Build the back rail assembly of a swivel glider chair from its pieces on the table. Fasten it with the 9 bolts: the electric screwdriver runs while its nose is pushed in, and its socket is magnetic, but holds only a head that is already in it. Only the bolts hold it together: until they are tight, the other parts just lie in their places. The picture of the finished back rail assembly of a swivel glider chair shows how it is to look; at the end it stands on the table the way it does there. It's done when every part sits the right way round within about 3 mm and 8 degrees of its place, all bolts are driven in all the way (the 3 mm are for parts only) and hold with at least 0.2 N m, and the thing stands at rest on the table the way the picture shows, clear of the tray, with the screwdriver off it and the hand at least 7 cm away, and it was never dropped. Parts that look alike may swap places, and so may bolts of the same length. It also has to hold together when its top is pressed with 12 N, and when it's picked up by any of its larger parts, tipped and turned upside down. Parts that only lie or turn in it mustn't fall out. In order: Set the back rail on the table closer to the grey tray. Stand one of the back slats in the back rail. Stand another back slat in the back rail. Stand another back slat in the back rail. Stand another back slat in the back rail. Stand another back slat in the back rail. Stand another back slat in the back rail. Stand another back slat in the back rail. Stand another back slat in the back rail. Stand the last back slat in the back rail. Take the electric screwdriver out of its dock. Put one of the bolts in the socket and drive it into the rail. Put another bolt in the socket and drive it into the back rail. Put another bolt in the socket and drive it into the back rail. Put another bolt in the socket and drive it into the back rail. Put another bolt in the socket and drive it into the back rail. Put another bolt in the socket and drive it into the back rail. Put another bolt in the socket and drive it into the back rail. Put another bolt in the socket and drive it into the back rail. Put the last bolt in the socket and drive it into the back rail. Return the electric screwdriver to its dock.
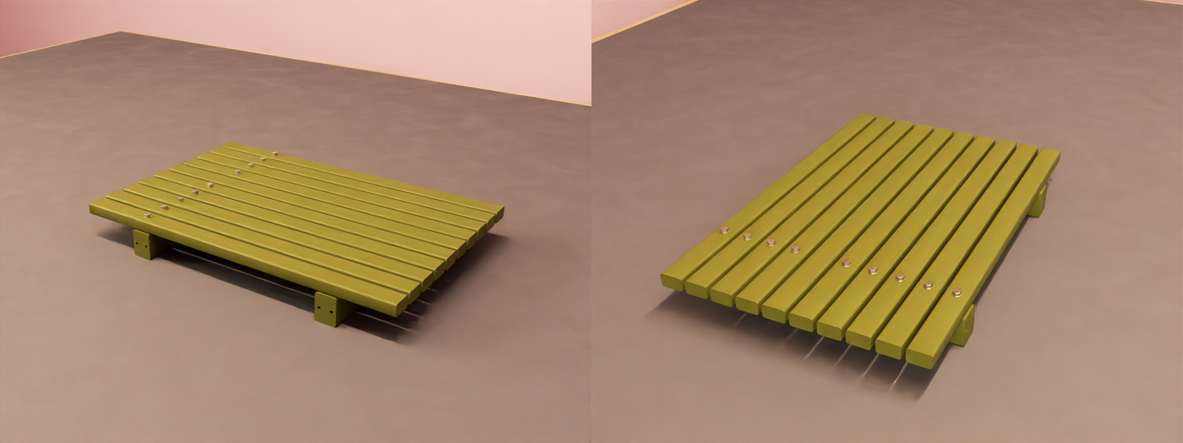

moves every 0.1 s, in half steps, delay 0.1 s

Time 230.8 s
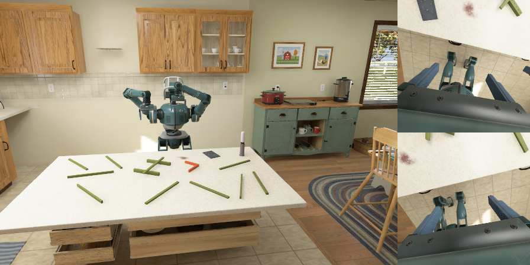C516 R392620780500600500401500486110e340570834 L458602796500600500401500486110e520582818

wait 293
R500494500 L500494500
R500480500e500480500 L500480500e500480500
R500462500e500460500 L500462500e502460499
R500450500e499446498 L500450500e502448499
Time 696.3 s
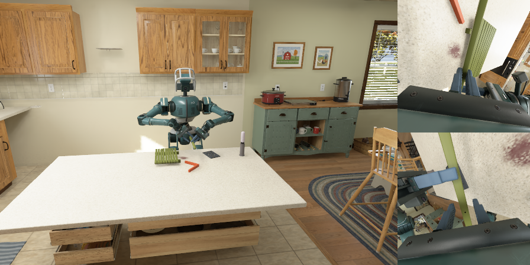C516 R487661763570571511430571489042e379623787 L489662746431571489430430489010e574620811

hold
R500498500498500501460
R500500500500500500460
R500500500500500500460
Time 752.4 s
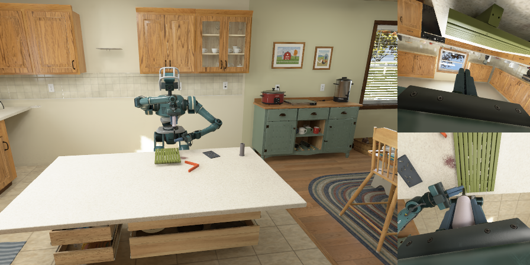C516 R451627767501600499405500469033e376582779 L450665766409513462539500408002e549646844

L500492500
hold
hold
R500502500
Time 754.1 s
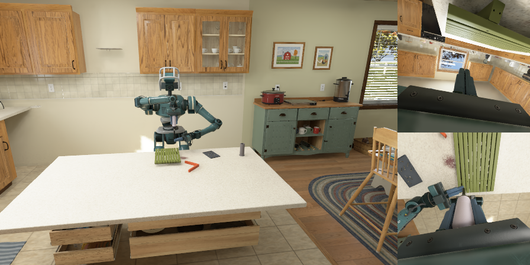C516 R451627767500600499405500469033e376582779 L450663766408512462539500408000e549646844

R500496500
hold
hold
hold
hold
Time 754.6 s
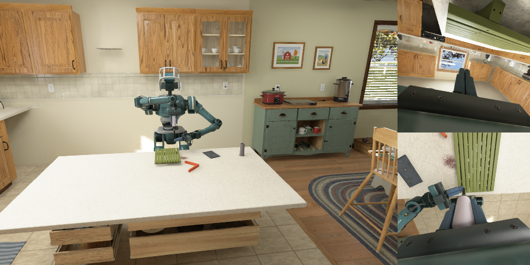C516 R451627767500600499405500469033e377582779 L450663766408512462539500408000e549647844

L500504500500500500514
L500502500500500500513
hold
hold
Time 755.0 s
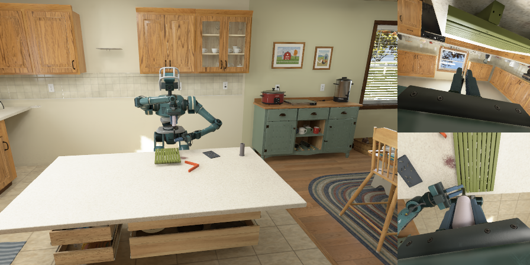C516 R451626767500600499405500469033e377582779 L450664766408511462539500408014e549647844

L503500503
L516500506
L530500504501500497500
L544498491502504490500
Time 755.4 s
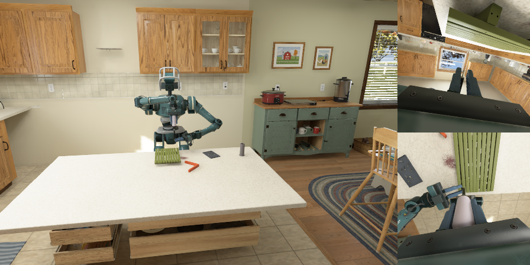C516 R451626767500600499405500469033e377582779 L454664767409512462539500408014e551646846

L543502474503510479487
R498494501 L525510453506516464500
R495494498 L498520442508522455500
R486506493 L460530446508524455500
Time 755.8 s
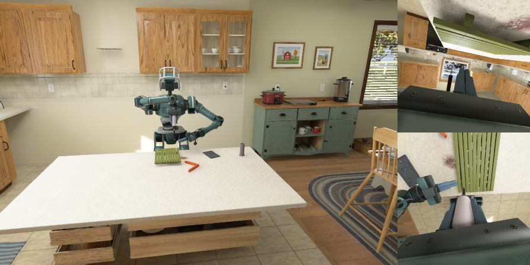C516 R450626767500600499405500469033e376582779 L459666758410534473528496404000e551635834

R477526488 L429536455510524458500
R471540485 L417536463509526463500
R468546482 L423532467508526465500
R470546483 L439532473509520472500
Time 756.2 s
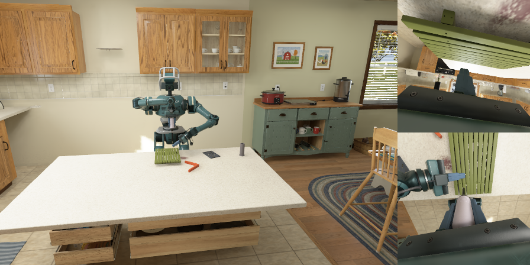C516 R445633763500600499405500469033e371586779 L443673750420559492508497400000e534629811

R479542488 L456532481506516480500
R490536493501498502500 L476534491504510489500
R497532497 L490536498
R499524498500500500500 L500528500
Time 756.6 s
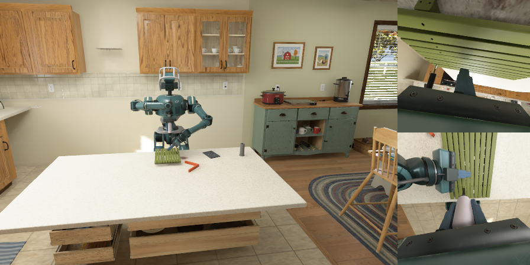C516 R442643761499600500405499468033e368590778 L437681747426567501500501400000e523629805

R500514500 L500516500
L500506500
R499500503
hold
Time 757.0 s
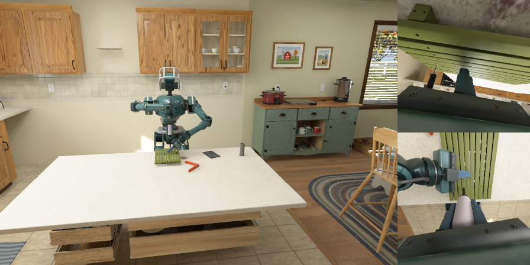C516 R441644762500600500405500469033e368592778 L437683747426567500500501400000e523630805

R500498500
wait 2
L500502500
hold
L498504501
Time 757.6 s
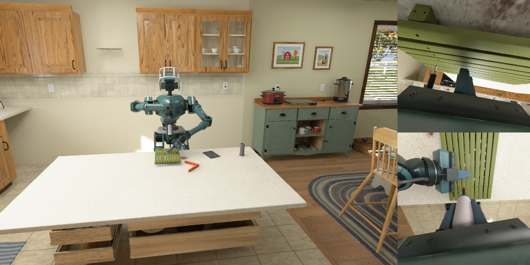C516 R441644761500600500405500469033e368592778 L437683747426567500500501400000e523630805

L498506501
L500506500
L500506500
L500500500
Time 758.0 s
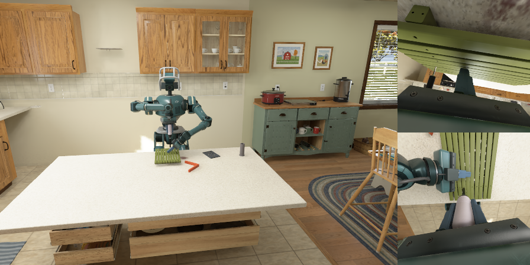C516 R441644761500600500405500469033e368592778 L437684747425567500500500400000e523631805

hold
hold
hold
hold
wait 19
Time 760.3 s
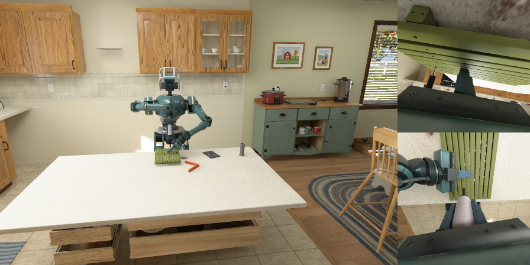C516 R441644761500600500405500469033e368592778 L437684747426567500500501400000e523631805

hold
R498502501 L501500502
R498508501
R496510502
R498508501
R500506500
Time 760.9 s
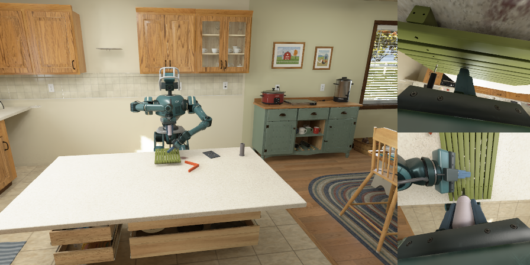C516 R441646762500600500405500469033e367593778 L437684747426567500500501400000e523631805

R501506502
R501504502
R498504501
R498504501
